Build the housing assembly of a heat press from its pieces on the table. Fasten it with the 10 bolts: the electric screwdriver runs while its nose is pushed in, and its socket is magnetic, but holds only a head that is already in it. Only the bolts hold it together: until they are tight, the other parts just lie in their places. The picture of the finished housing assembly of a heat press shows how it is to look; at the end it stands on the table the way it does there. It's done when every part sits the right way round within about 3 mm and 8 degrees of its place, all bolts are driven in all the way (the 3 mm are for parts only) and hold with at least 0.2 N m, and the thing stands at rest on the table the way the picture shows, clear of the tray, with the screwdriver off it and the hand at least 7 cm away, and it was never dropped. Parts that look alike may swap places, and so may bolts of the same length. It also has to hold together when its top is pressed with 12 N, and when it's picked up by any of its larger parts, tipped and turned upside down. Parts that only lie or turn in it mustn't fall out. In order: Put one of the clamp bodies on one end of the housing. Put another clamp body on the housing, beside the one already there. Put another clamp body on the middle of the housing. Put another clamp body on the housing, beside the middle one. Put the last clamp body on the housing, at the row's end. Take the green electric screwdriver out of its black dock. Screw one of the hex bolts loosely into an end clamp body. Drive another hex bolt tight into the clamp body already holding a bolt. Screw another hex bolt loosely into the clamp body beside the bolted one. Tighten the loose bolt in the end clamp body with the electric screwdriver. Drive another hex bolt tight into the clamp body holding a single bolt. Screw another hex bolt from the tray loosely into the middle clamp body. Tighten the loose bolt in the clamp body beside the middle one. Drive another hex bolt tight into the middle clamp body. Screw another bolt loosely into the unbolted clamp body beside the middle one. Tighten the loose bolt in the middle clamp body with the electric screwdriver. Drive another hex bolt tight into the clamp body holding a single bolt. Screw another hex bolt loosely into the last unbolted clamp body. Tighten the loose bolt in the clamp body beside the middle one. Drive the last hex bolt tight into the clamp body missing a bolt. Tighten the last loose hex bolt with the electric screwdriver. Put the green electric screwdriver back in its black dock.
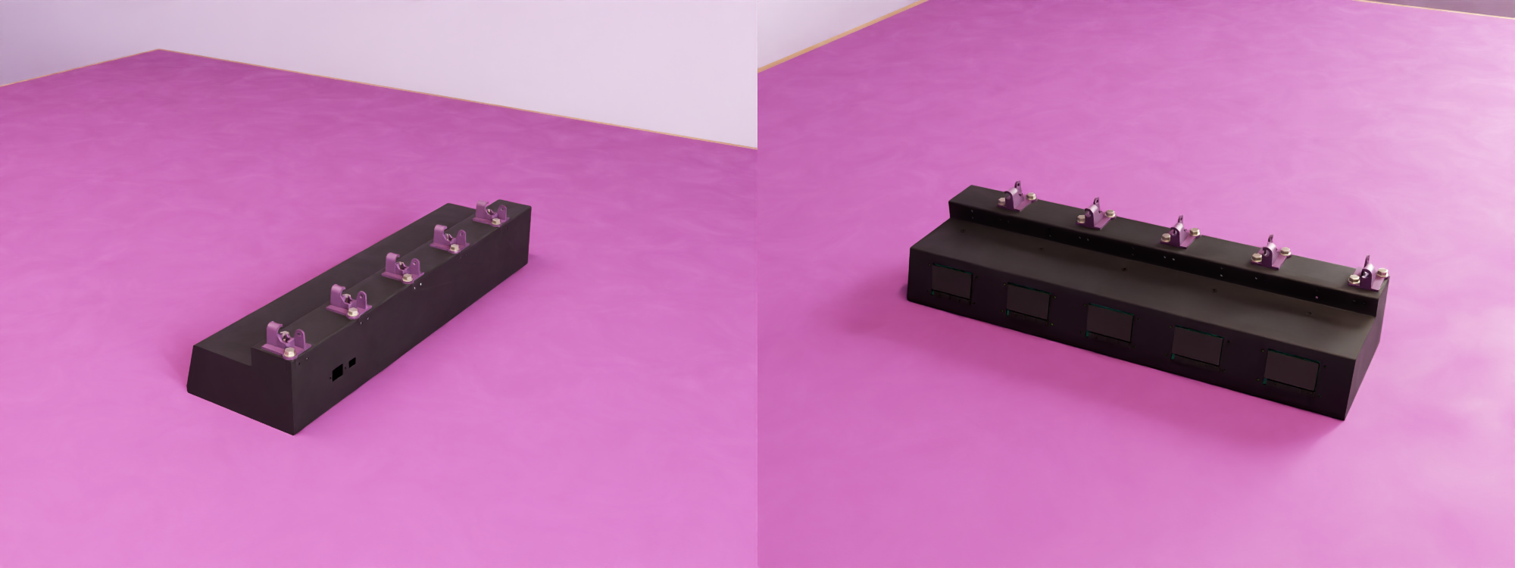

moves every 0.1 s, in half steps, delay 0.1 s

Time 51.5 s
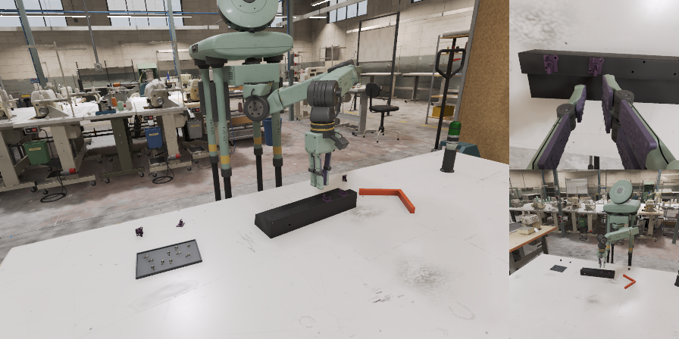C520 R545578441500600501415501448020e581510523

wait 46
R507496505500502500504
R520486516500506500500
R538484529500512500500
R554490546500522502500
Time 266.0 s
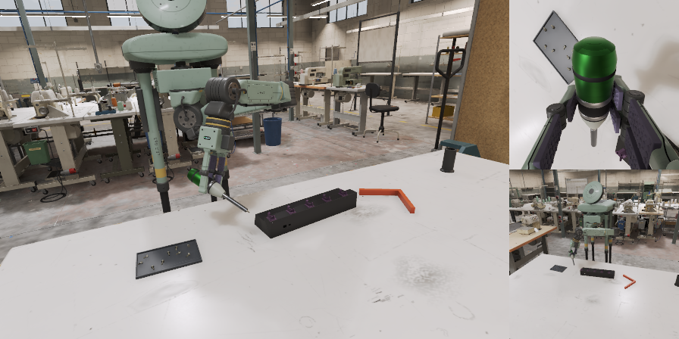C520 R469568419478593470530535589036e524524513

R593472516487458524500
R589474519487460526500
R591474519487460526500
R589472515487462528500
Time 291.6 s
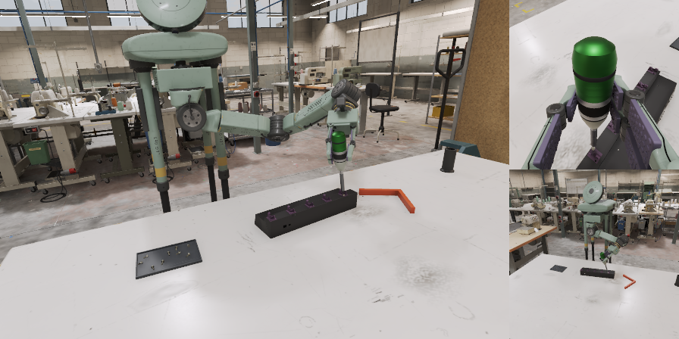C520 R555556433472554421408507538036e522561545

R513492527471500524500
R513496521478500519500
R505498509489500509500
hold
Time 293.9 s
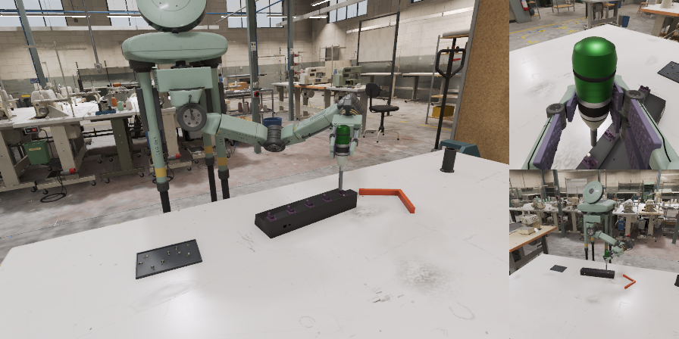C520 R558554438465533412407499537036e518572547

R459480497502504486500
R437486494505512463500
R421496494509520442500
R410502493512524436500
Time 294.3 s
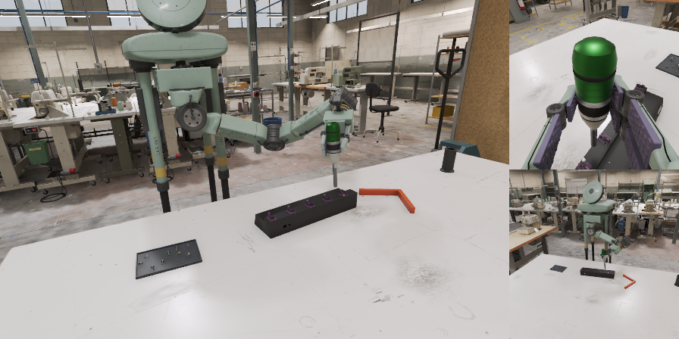C520 R549552437467540415409511541036e518571549

R406506494514528438500
R402510492516532437500
R404512494516534439500
R404514494517538443500
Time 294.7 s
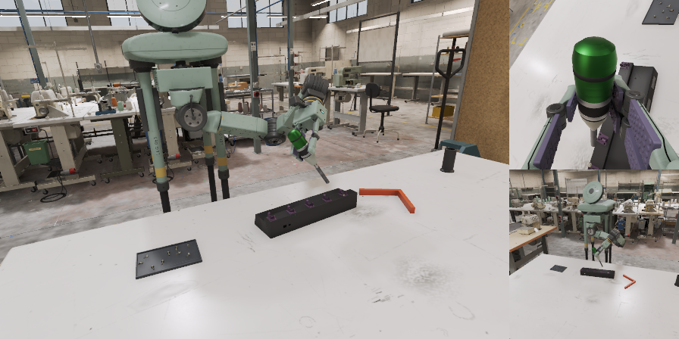C520 R529554435476563426435546561036e519564552

R401518495519542443500
R403520496521542447500
R401520497524544449500
R404518494524546455500
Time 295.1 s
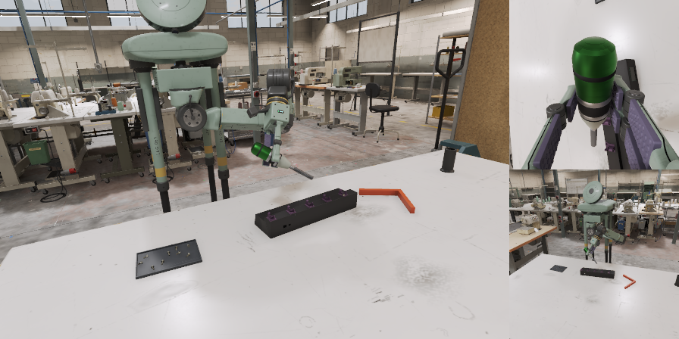C520 R507558434488581443480554581036e523552548

R404520494527548458500
R407522496527548460500
R405526496529550462500
R404522494532550466500
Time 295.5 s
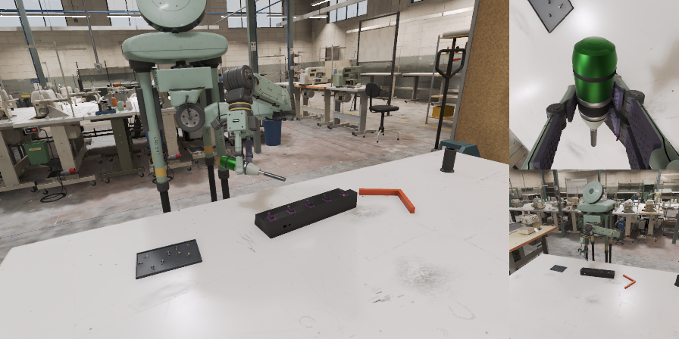C520 R486563432501593463528535589036e526535530

R400522493534554467500
R402524490537554471500
R402526490539554475500
R404528492540554479500e428450364
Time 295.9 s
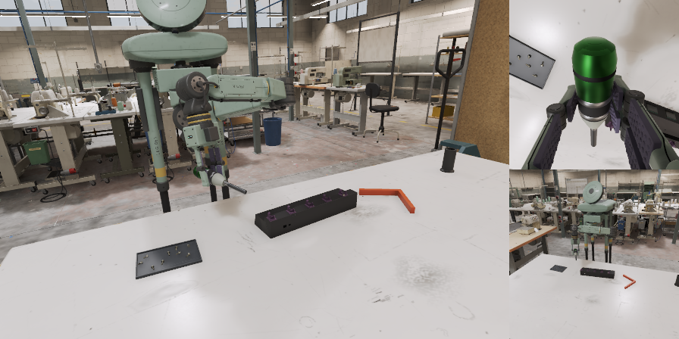C520 R464569431515598485567501575036e521520501

R406530492542554481500e413454372
R408532494542552483500
R419534496541548489500
R431536497535538493500e423510415
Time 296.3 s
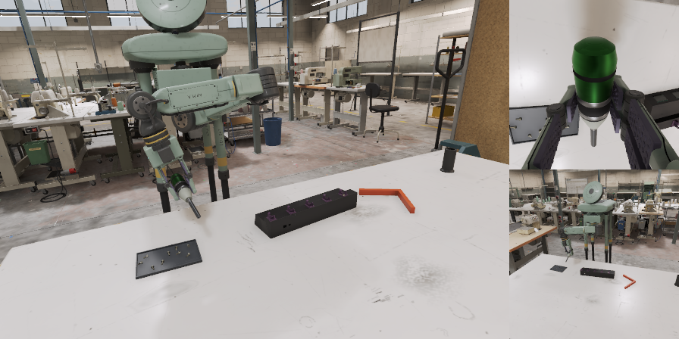C520 R444576429529595508588470538036e503512472

R445536499524526495500e434492442
R464532499510514499500
R480524499
R492514499
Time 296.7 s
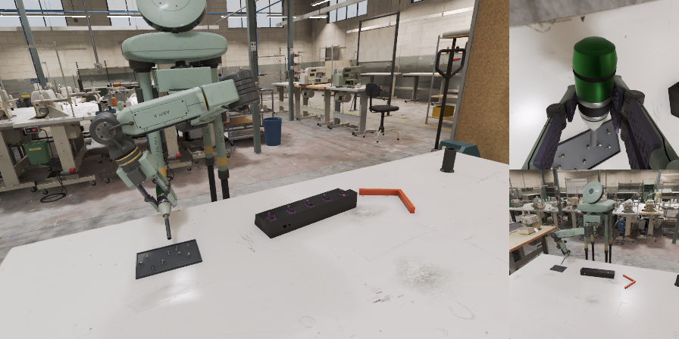C520 R432584429536591519591461511036e489513458

hold
hold
hold
hold
hold
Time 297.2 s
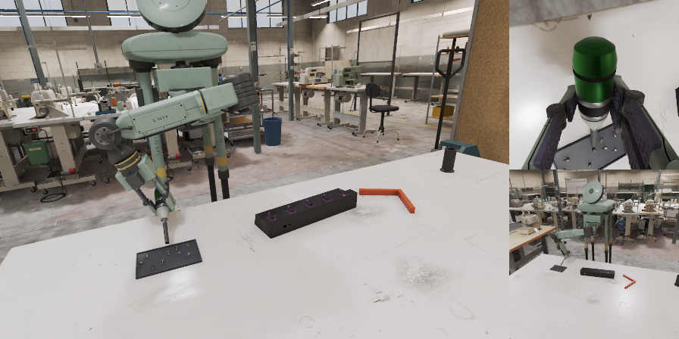C520 R431586428535592519592462512036e489515457

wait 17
R500498498502500498500
R496504488502496498500
R493510479501492496500
R497512480
R500510488
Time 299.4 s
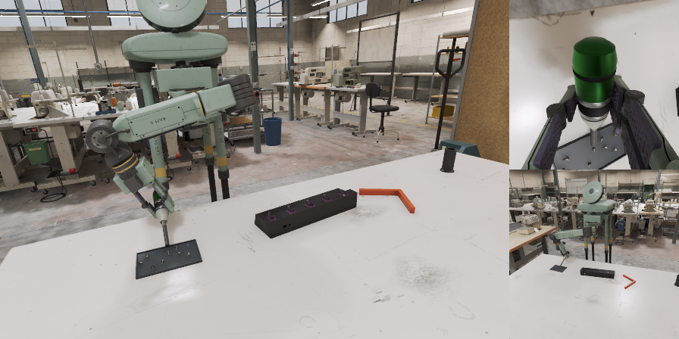C520 R430588426536591521591460514036e486516455

R501504494498498500500
R500500498
R500498500500500500500
R500498500
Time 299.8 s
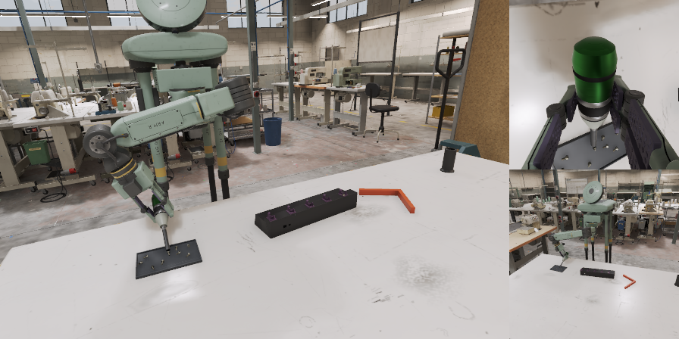C520 R430589424537591521590460516036e486517454

hold
hold
R500500500
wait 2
R500500502
hold
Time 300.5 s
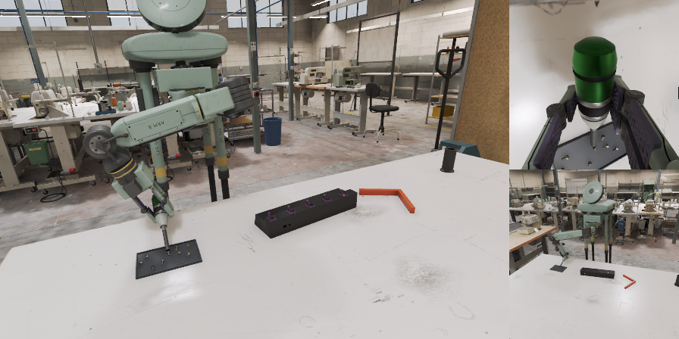C520 R430590424537591521590460515036e486517454

R500500500
hold
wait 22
R500498498
R501498494
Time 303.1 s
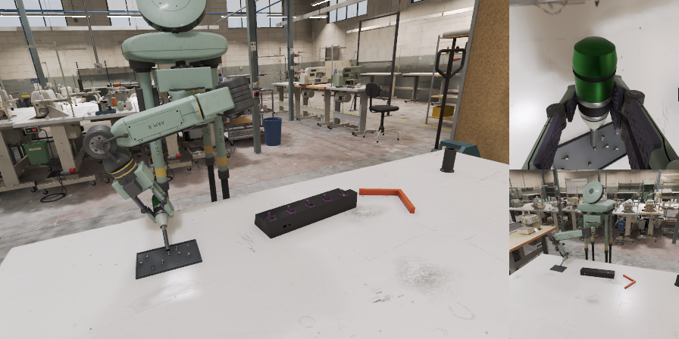C520 R430590424537591521590460516036e486517454

R501498492
R501498492
hold
R502498498
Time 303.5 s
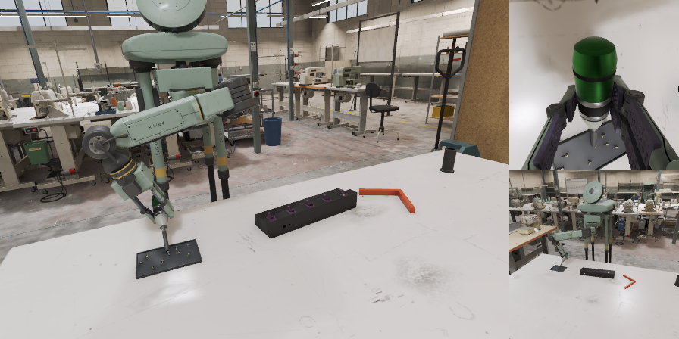C520 R430589423537591521590460515036e485517454

hold
R504498498
hold
R502498498
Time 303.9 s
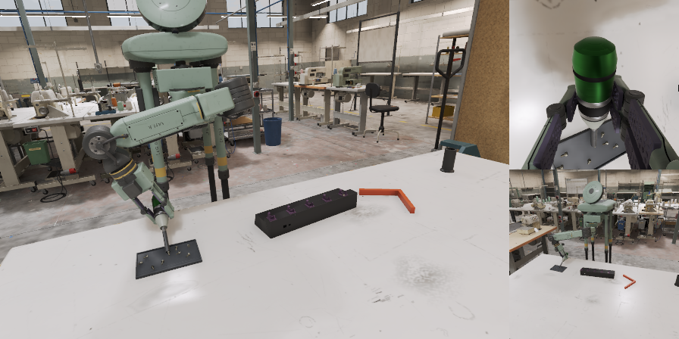C520 R431589422537591521590460515036e485517454

R499498496
R499498496
R501498492
R504498487
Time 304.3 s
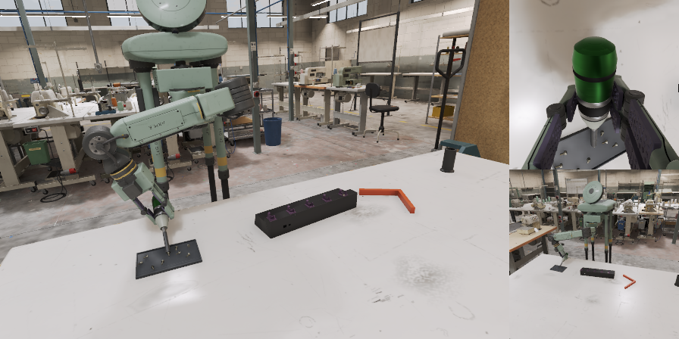C520 R431589422537591521590460515036e485517454

R506500483
R509500479
R511500476
R511498474
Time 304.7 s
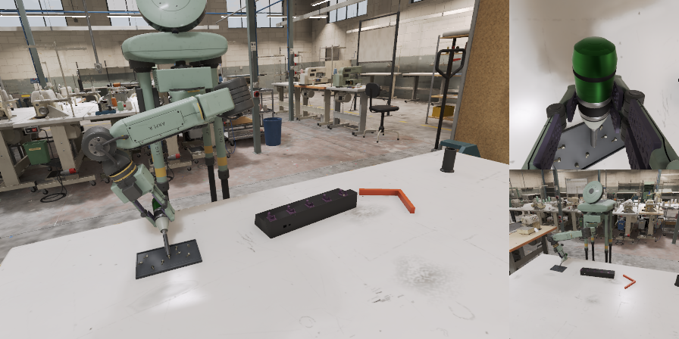C520 R433589418537591521590460515036e485517453

R509498475
R507500479
R504500483
R502500488
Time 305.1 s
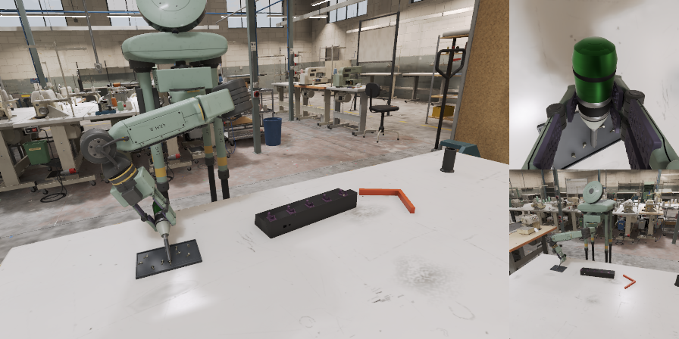C520 R435589413537591521590460515036e484518453

R503500494
R502500498
R502498498
R501498496
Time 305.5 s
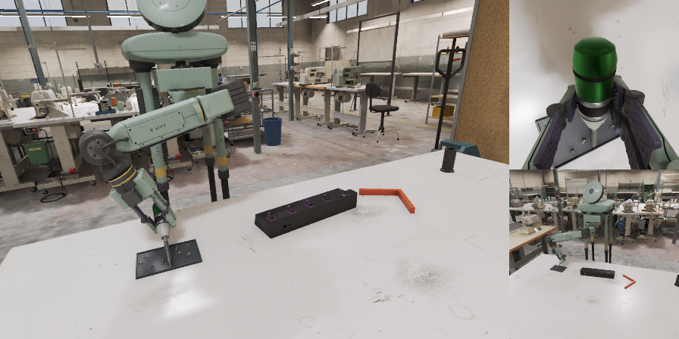C520 R435590411537591521590460515036e483518452

R501500496
R501500496
R501500496
hold
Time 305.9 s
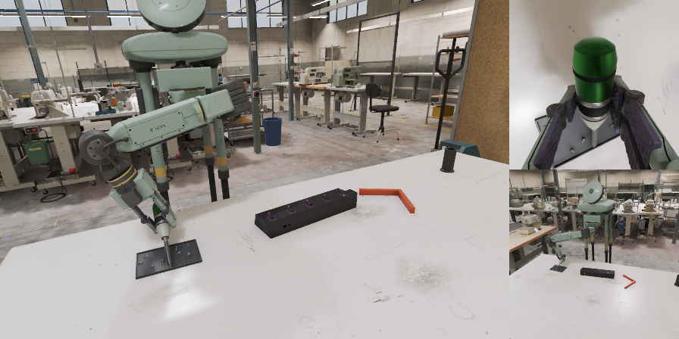C520 R435589410537591521590460515036e483518452

R500498498
R498496502
R497496506499498504500
R496496513495496511500
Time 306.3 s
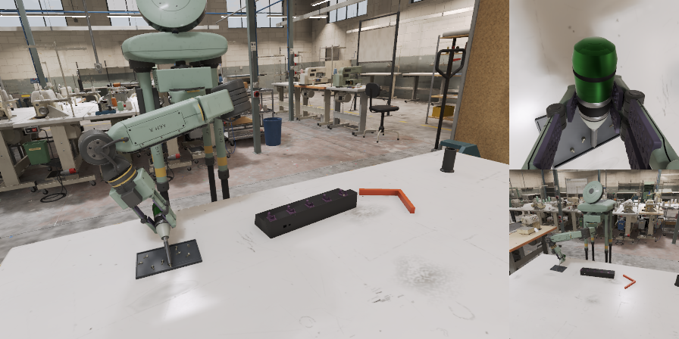C520 R435589410537591522590460515036e483518452

R494496517494494515500
R494496517496492513500
R495498511497494508500
hold
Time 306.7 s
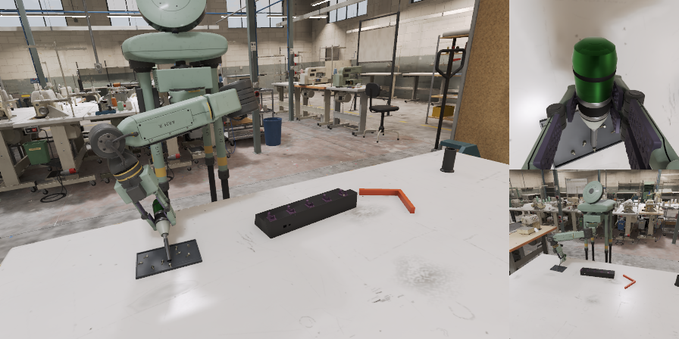C520 R434589414527594520593469521036e489519456

hold
hold
hold
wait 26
R501502496
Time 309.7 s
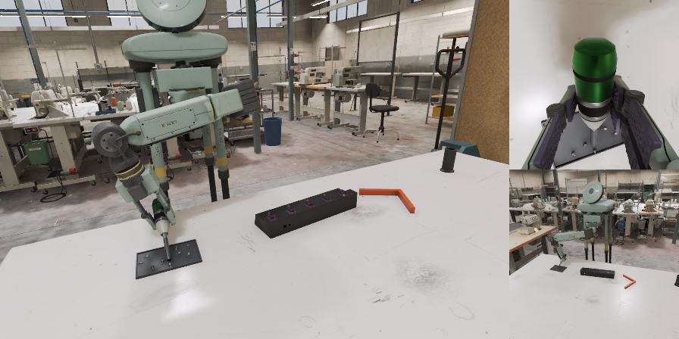C520 R434589414526595519593470522036e490519456

R505504489
R504502487
R503500490
R503500494
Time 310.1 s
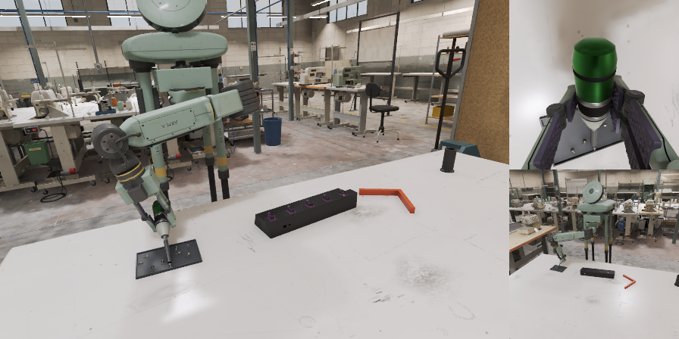C520 R435590412526595519593470522036e489519456

R503500496
R501500496
R499500496
R499500496
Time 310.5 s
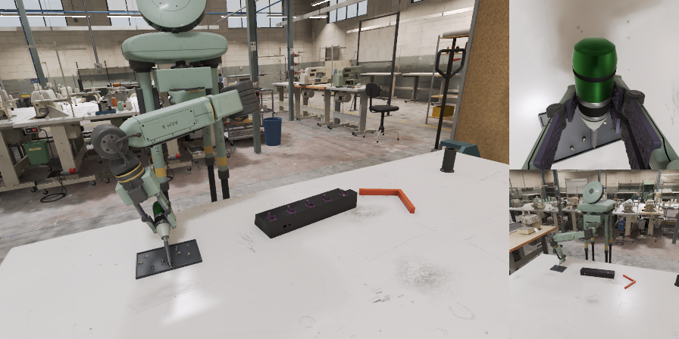C520 R435590411526595519593470522036e489519456

R501500496
R501500496
R503500496
hold
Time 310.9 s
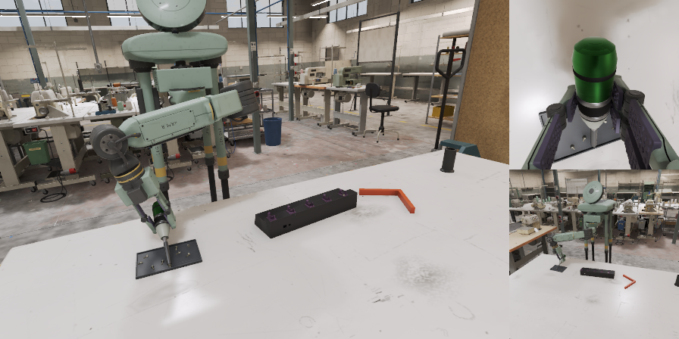C520 R435590410526595519593470522036e489520455

hold
R502498500
R500496502500498502500
R500496502496492513500e522498517
R499494504491488523500
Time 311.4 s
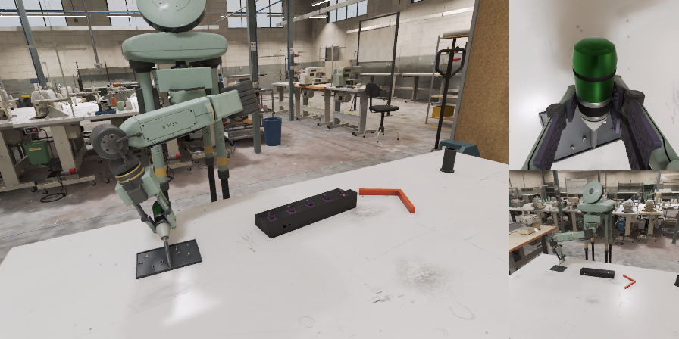C520 R435589410525595519593471522036e489520456

R499494506489486528500
R497496506489486528500
R497498506489486528500
R497496506490486530500
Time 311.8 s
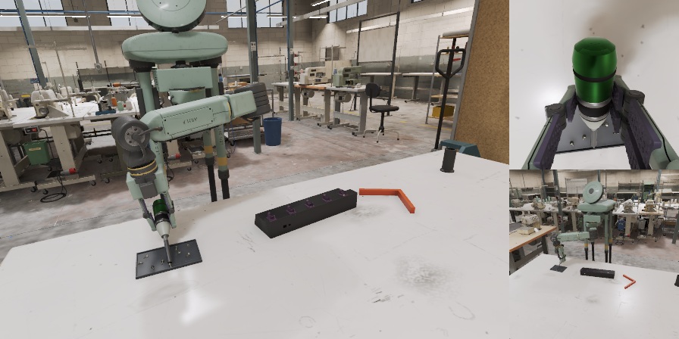C520 R435589411505599513594490532036e499522464

R497496504490486530500
R499498504489486528500
R499498506491486527500
R499498506491486527500
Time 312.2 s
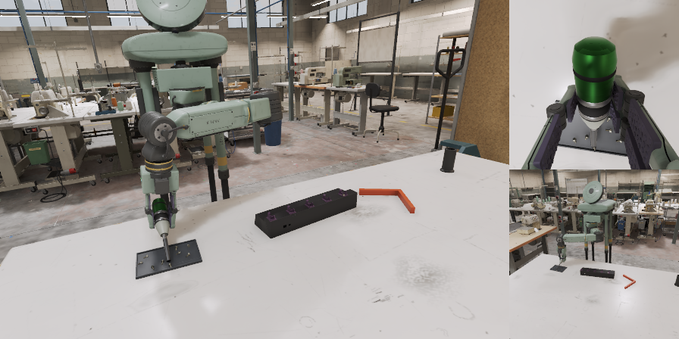C520 R434589412483598504590514542036e509529474

R499498506489486528500
R499498506491488525500
R499498504494492515500
R500498500
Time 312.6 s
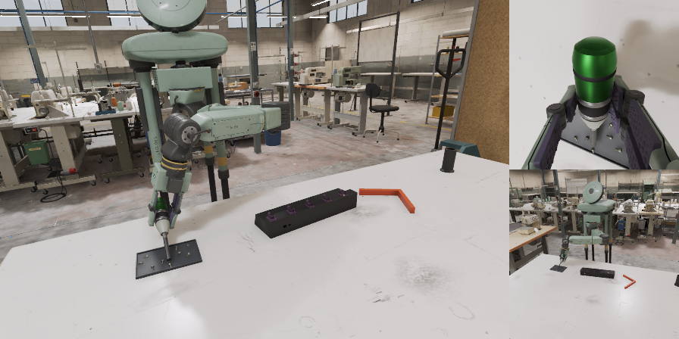C520 R434589414463593495580534549036e516538485

hold
hold
hold
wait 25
R502498500499506496500
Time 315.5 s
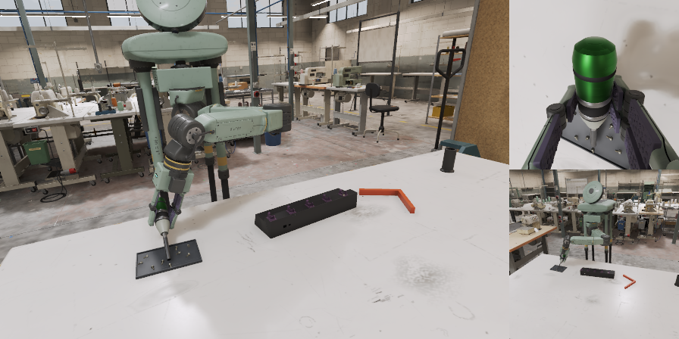C520 R434589414462592493579536550036e517539486

R508500497502520484500
R514502496503530473500
R518500496504534469500
R522496495506536469500
